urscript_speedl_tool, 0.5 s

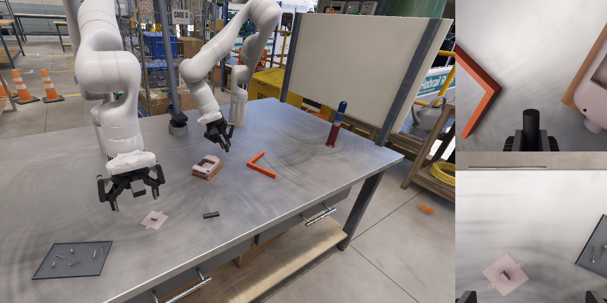R -205 411 428, 0 100 0, -85 0 -52, 85. L 15 452 818, 41 91 5, -91 41 2, 13. Camera 554, 3 52 86, 100 -6 0

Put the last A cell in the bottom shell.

speedl(in_tool([0.000, 0.000, 0.000, 0.00, 0.00, 0.00]), a=5) # right
rq_move(0) # right
speedl(in_tool([0.099, 0.088, -0.015, 0.13, 0.28, 0.60]), a=5) # left
rq_move(234) # left
